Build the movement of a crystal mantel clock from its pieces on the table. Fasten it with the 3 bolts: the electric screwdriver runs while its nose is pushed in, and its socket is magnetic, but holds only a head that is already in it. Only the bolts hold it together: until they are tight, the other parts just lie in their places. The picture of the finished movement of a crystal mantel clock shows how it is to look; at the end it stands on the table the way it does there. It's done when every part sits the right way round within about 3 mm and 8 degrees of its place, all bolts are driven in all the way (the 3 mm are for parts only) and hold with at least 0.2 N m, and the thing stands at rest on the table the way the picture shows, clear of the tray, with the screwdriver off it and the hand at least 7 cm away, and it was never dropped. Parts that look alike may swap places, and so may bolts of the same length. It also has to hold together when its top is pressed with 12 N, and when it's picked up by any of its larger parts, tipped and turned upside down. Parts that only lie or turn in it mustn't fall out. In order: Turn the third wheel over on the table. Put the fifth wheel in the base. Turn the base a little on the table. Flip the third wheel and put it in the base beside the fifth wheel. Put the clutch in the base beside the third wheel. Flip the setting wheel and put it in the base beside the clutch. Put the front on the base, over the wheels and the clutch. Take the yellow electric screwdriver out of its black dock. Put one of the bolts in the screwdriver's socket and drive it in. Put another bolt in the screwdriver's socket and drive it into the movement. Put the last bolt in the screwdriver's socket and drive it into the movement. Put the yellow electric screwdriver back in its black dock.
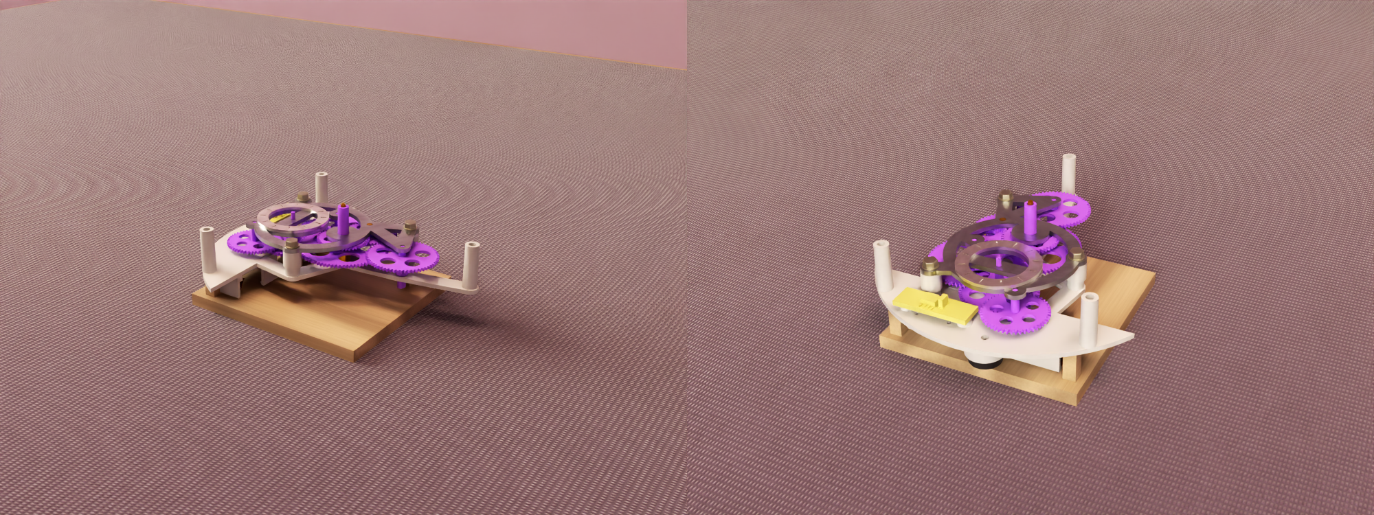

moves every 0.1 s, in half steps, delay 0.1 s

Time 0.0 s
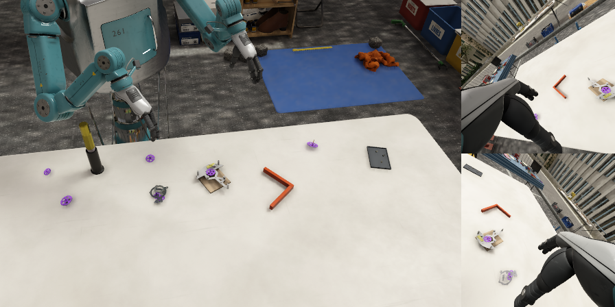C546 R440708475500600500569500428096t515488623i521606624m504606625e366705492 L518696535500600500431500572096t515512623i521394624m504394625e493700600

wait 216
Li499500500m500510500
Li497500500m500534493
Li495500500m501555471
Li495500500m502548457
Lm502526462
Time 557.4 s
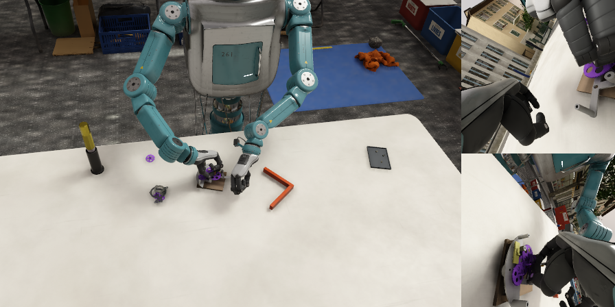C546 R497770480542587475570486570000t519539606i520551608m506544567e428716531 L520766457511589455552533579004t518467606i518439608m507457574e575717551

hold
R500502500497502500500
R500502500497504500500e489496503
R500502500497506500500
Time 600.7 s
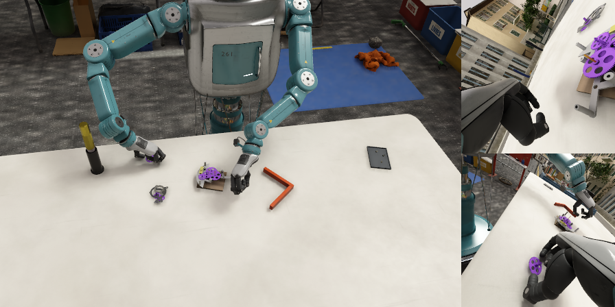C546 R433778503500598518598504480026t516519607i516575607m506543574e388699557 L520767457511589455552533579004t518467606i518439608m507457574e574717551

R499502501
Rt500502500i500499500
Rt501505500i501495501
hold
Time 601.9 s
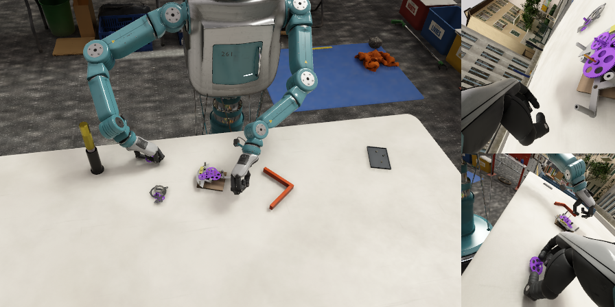C546 R433778503500598518598504479018t517523606i517568607m506543572e388699557 L520767457511589455552533579004t518467606i518439608m507457574e574717551

Rt500501500
hold
hold
Ri500498500
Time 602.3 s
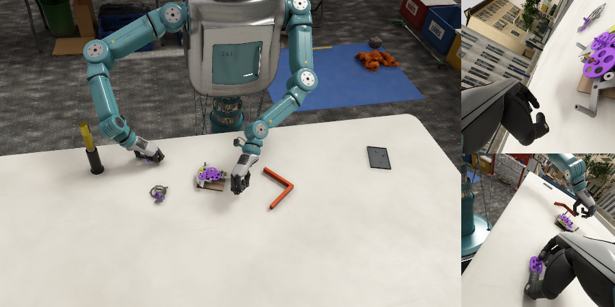C546 R433778503500598518598504479017t517524606i517568607m506543569e388699557 L520767457511589455552533579004t518467606i518439608m507457574e574717551

hold
hold
hold
hold
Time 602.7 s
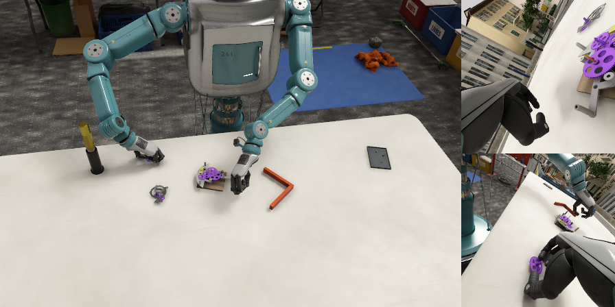C546 R433778503500598518598504479017t517524606i517568608m506544568e388699557 L520767457511589455552533579004t518467606i518439608m507457574e574717551

hold
hold
hold
Rm500501499
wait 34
R500500500 L500498500t500502500i500498500
R500488500 L501486501498498504500t500508500i499492500
R500474500500502497500 L503472503497496508500t499512501i498487500
R510450496502508493500t500501500i501497499 L508472506498492518500t498512501i498488500
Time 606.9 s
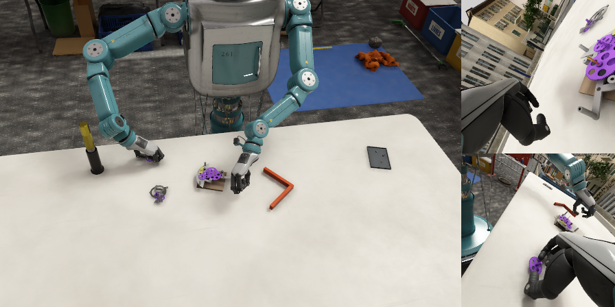C546 R433775503501598518598503478017t517524606i517567608m506544568e388698558 L520764458509588454549536579015t518474606i517432608m507457574e576717551

R523432492503516486500 L514480509498486527500t499508500
R539430485506522480500 L518488510498484532500
R554444482508526476500 L515492510499484534500e523530525
R563462479509526478500 L514494509499484534500
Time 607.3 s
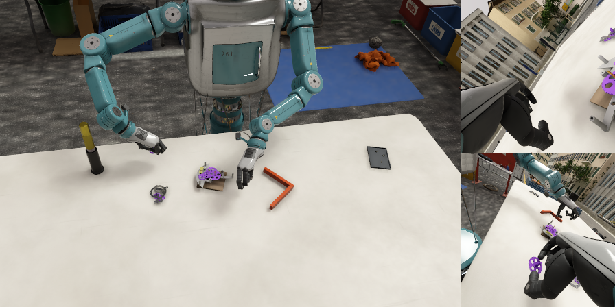C546 R442762501516597520593492464017t517524607i518567608m506544568e386694559 L522760460495588454531546583026t517482607i516425608m507457574e582723556

R567478478511526476500 L515496510501484533500
R566486479511526476500e510512488 L515496510502484534500
R563490482512526478500 L517496509503484535500
R560492482512526478500 L514498509505484534500
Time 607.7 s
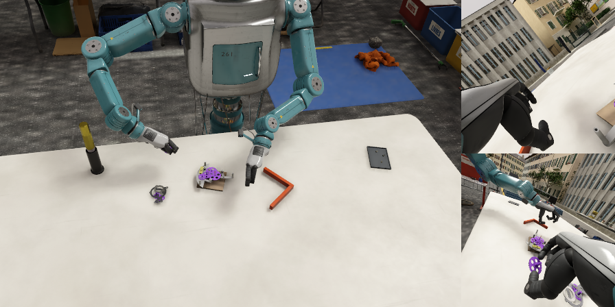C546 R456758497536591523582482446017t517524607i518567608m506544568e388697556 L525759462478585453509550586026t517482606i516424608m507457574e584729562

R559494480515524478500 L514498509506484533500
R557494479515524478500 L513496507506486533500
R556496480515524478500 L513498507509486533500e505516517
R556498483516524479500 L513498507509486533500
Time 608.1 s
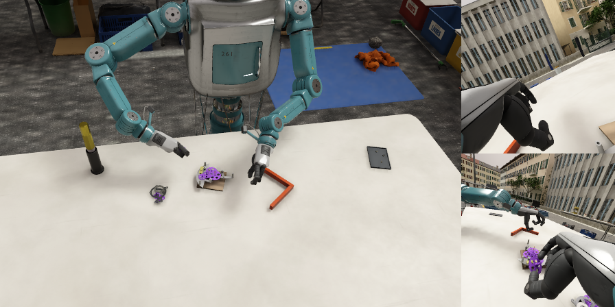C546 R469756493554581525568477430017t517524607i518567608m506544568e391702554 L527758464463581454488545589026t517482607i516424608m507457574e585733567

R556498483519524479500 L514498506512486533500
R556498483519522479500 L513496507512488533500
R556500483518520478500 L513498507512488533500
R558500483520520478500e526526484 L513498507513488531500
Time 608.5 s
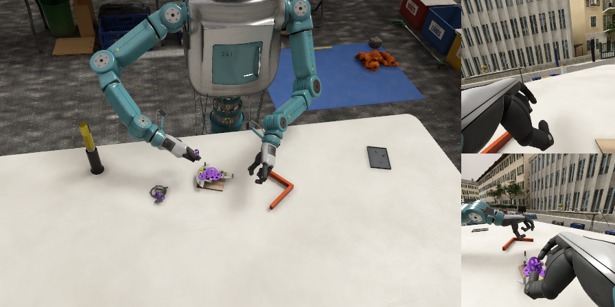C546 R482755489569567526552478417017t517524607i518567608m506544568e396708551 L529757465448573456469532590026t517482606i516424608m507457574e585736570

R558502483522520479500 L511498509516488532500
R559500480522518479500 L513500507516490532500
R557502482523518478500 L510502507516492532500
R559500480523518478500 L511498506519492532500
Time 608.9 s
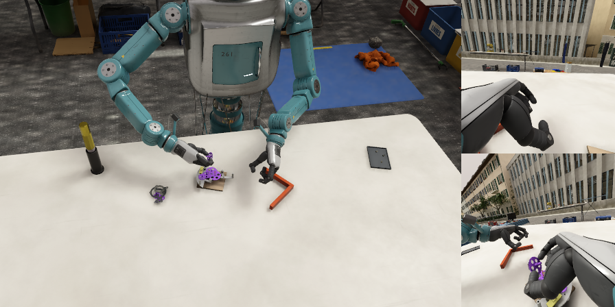C546 R495755485582551525537486408017t517524607i518567608m506544568e403714548 L531757467435564460457512590026t517482606i516424608m507457574e586738573

R560500482523516478500e541538491 L511498506519492532500e513498502
R564500483525514479500 L513500507520492530500
R567500483525514479500i500498499 L513500507520494530500
R570498481525514479500 L513500507520494530500
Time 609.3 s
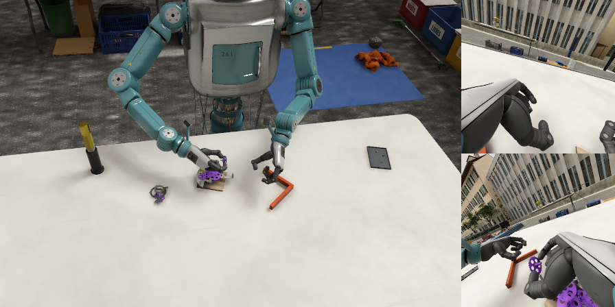C546 R509754482592532524525499403017t517524607i518567608m506544568e412721545 L533756469423553465452489587026t517482606i516424608m507457574e589737573

R573502481526512478500e562540490 L513500507522496529500
R574502479525510479500 L513500507523496527500
R573502481522508482500 L513500507525498529500
R560498482514506486500 L513500507525498529500
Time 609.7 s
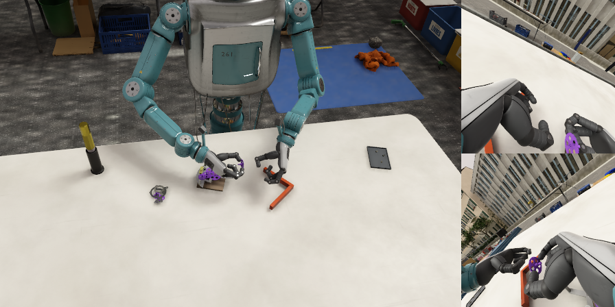C546 R525754477597514521519513403017t517524607i517567608m506544568e426728542 L535756471414541470455464582026t517482607i516424608m507457574e591737573

R544500488510504490500 L513498507525500526500
R531500492509504495500 L511498509525500526500
R524502494507502496500 L513498507526502528500
R517502495 L512500510528502526500
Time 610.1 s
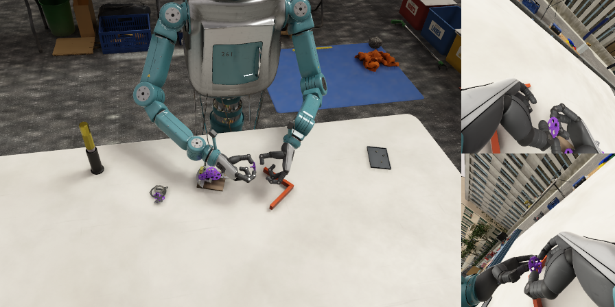C546 R532754475598508520518519404017t517524607i517567608m506544568e433730540 L537755473407527477465441573026t517482607i516424608m507457574e593735573

R510500496501502499500 L514498509526504525500
Re508508506 L512498510526506525500
L512496510526506525500
L511496512525506520500
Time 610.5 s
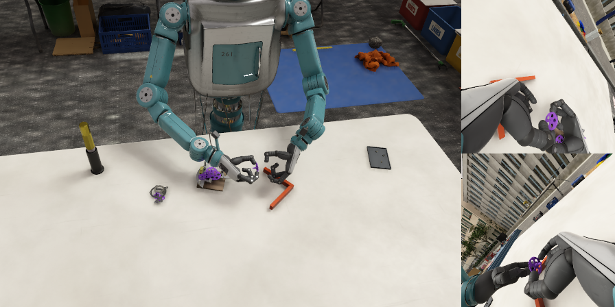C546 R534753475598507519517519403017t517524607i517567608m506544568e435731541 L540754475402513484480423560026t517482607i516424608m507457574e594733571

R501500501 L508496512522506518500
L498498507515504513500
L489500503508502509500
L483500500
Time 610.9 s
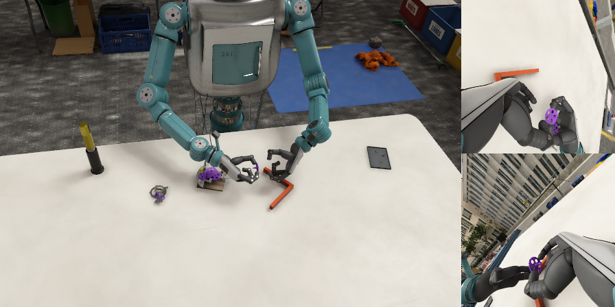C546 R534753475598507519518519403017t517524607i517567608m506544568e435731541 L540753477401505488490415551026t517482607i516424608m507457574e593732569

Rt500502499 L482502498
L487502498
hold
L500500500
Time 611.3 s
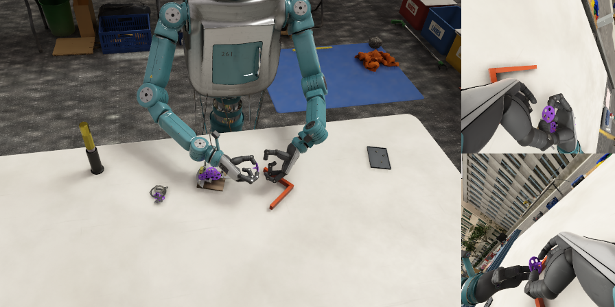C546 R534753475598507519518519403016t517525606i517568608m506544568e435731541 L537753477401504488490415551026t517482607i516424608m507457574e592732568

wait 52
Rt499500499 L497500500
L487500498
L479500495
Rt500501500 L476500492499498499500
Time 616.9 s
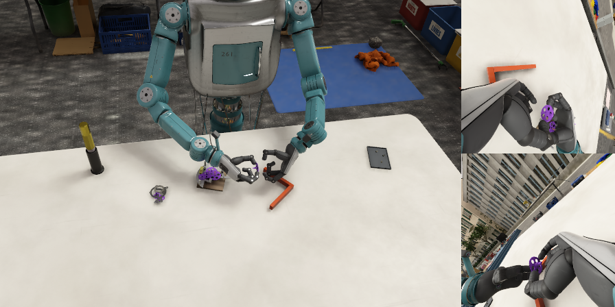C546 R534753475598507519518519403017t516524606i517567608m506544568e435731541 L535753476401504488490415551026t517482607i516424608m507457574e591732568

L478500494497498500500
L483500497
L490500498
L493500498
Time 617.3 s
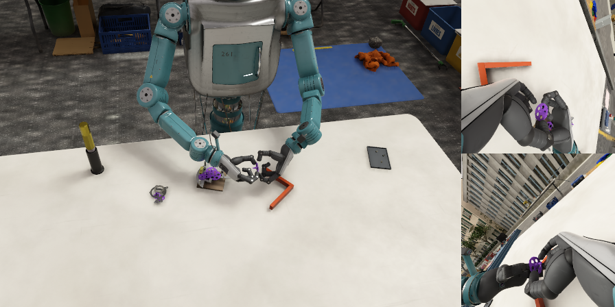C546 R534753475598507519518519403016t517524607i517567608m506544568e435731541 L531753475401504487490415552026t517482607i516424608m507457574e589732567

L494500497
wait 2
Lt500499500i500501500
Lt500495500i501505500
hold
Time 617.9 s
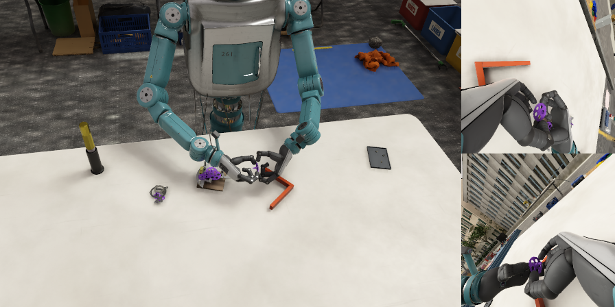C546 R534753475598507519518519403016t517524607i517567608m506544568e435731541 L531753475401504487490415552025t517481606i516425608m507457574e588732567

Li500505500
Li500505500
hold
Lt500497500i500501500
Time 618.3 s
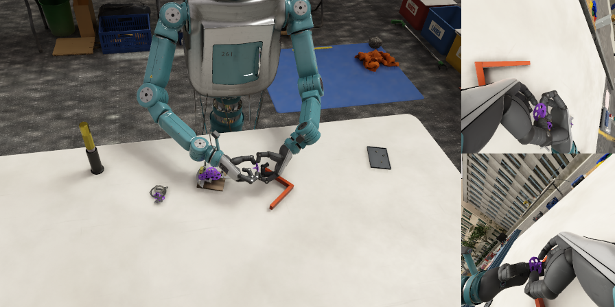C546 R534753475598507519518519403016t517524607i517567608m506544568e435731541 L531753475401504487490415552018t517477607i517432608m507457574e588732567

Lt500500499i500501499
L499498501i500502499m500500498
Lt500499499i500503499m500500497
Lm500500497
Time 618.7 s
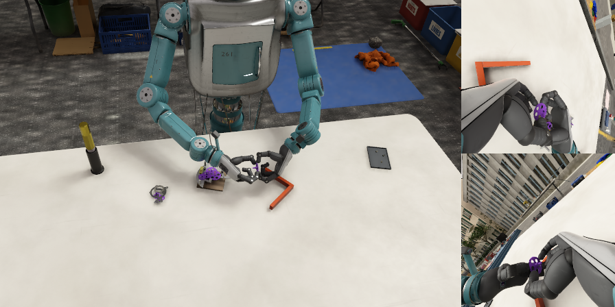C546 R534753475598507519518519403017t517524607i517567608m506544568e435731541 L531753475401504487490415552017t516476606i517432607m507457572e588732567

Lm500500497
hold
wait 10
Ri500498500
hold
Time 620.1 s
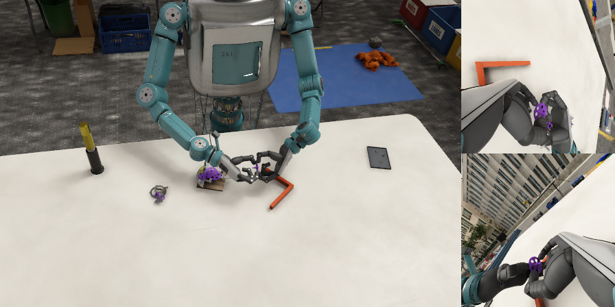C546 R534753475598507519517519403017t517524607i517567607m506544568e435731541 L531753475401504487490415552016t517476606i517432608m507457569e588732567

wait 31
Ri500499500
Rt500499500i500501500
Rt500498500i500502500
Rt500497500i500503500
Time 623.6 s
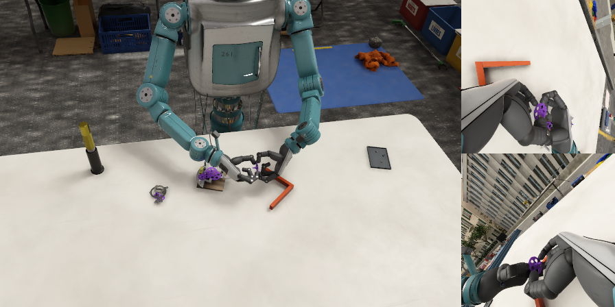C546 R534753475598507519517519403018t517523607i517568608m506544568e435731541 L531753475401504487490415552016t516476606i517432608m507457569e588732567

Rt499497500i499503500
Rt499497500i499504500
Rt500499500m500500503
Rm500500504
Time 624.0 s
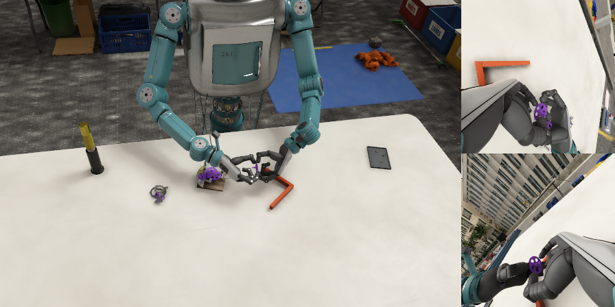C546 R534753475598507519518519403023t516520607i517572608m506544569e435731541 L530753475401504487490415552016t517476606i517432608m507457569e588732567

R499500499m500500504
R496500498m500500503
R487498498
R477498497
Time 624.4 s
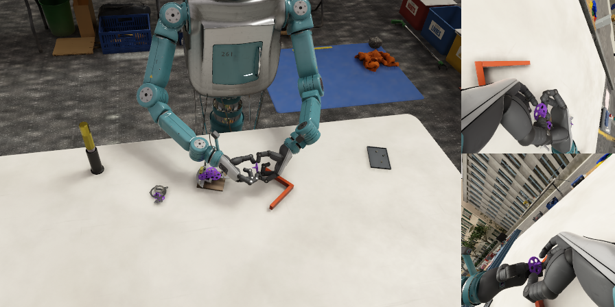C546 R533753475598507519518519403023t517520607i516573608m506544573e435731541 L531753475401504487490415552016t517476606i517432608m507457569e588732567

R469498494
R462498492
R461498491496500501500 L497494500497500497500
R463498491490500504500m500500501 L494486500494504494500
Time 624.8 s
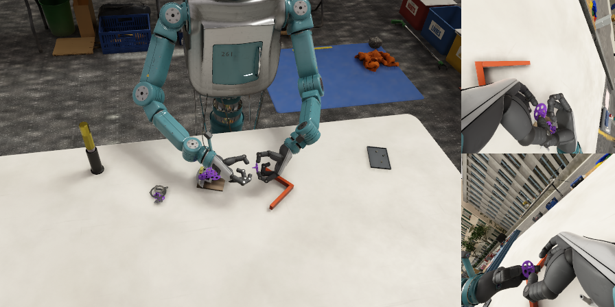C546 R525753473598507519517518403023t517520607i516573608m506544574e430731542 L530752475401505487489416553016t517476606i517432608m507457569e588732567

R469498488480502508500 L487488501492510488500
R475498485471504511500t500503500i500497500 L482496501486516483500
R481500483467506512500t500506500i500495500 L477502499482522478500
R483500483467504515500i500495500 L477502499481524477500
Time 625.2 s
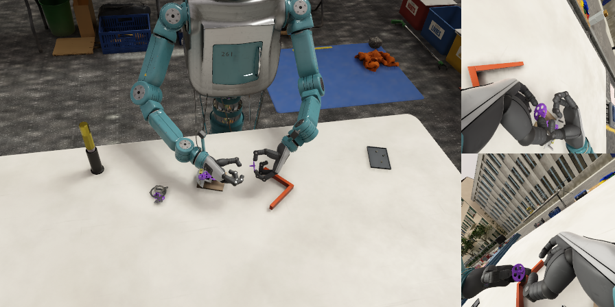C546 R520753470597517514514501401020t517523607i517570608m506544575e429732545 L527752476401516497486423562016t517476606i517432608m507457569e588730564

R486500483467502515500i501495500e501504501 L479500501481522477500
R486502486467502515500i500496500 L482502501481522477500
R488502487467502515500t500501500i500497500 L480502502481522477500
R489502486468500516500t500502500 L480500499479522475500e496478482
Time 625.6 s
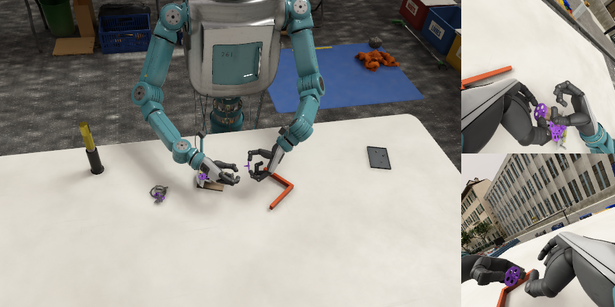C546 R517754466595531507514479403013t517526607i517565608m506544575e430734546 L523753476406533510485435574016t517476606i517432608m507457569e586727560

R489500486470498518500t500499499 L482500501481522474500
R490498487468498519500t500501499i500498499m500500498 L483502500482522475500
R490500487468496519500m500500497 L482504501481524477500
R490500487470496518500m500500497 L482502501481524477500
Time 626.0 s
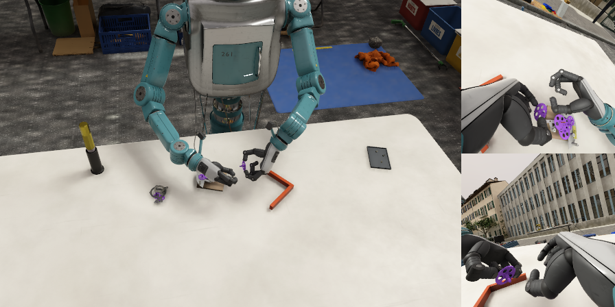C546 R514754463590544500520459411011t517528606i518564607m506544573e432734545 L519754477416551519488449585016t517476606i517432608m507457569e584723556

R490498487470496518500m500500497 L483502500481522477500
R492500488470494520500t501501500i500501500m500500502 L483502502481522477500
R492500488471492522500m500500502 L483504502479522475500
R492500488473492521500 L482504501481522477500
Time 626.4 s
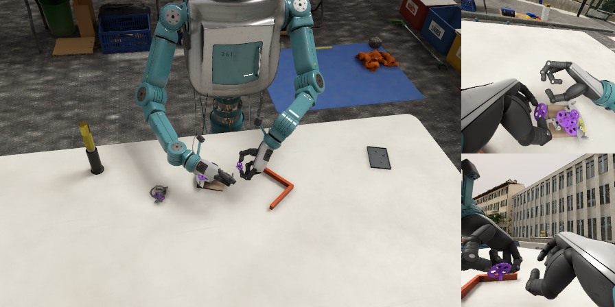C546 R512755460583556492531444423010t517529606i518564607m506544573e433733544 L516755477430568523495463593016t517476606i517432608m507457569e582720554

R489500488473492521500m500500502 L482504501481522477500
R490500487473492521500 L482504501482524475500
R490500487473490523500 L482506501482524475500
R490502487475488523500 L482506501481522477500
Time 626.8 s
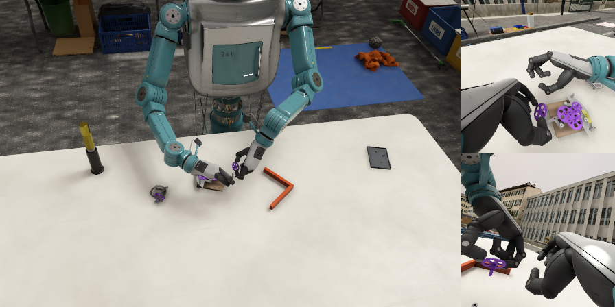C546 R510755457574566485545435438010t518529606i518564607m506544574e434731542 L513757477448582524506476597016t517476606i517432608m507457569e579717551

R490502487475488523500 L483504502479522475500
R492504488477488525500 L482506504479522475500
R493504487477488525500 L482508504481522477500
R492504486478488526500e498476477 L483508505481522477500
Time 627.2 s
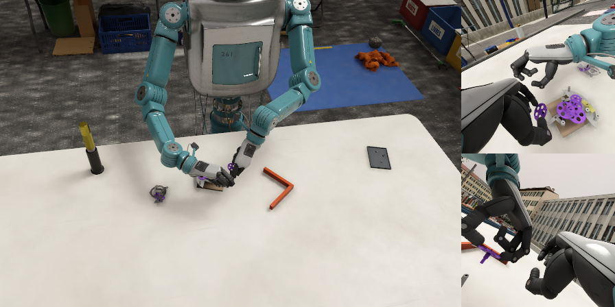C546 R507756454563575478561435455010t518529606i518564607m506544574e435728538 L510759478467593518519488597016t517476606i517432608m507457569e576715550

R492504486480486525500 L483510505481524477500
R489504486480486525500 L483512505481524477500e493484490
R490506487481486526500 L482514504481522477500e496472484
R490506487482486528500 L483514502481522477500e496468484
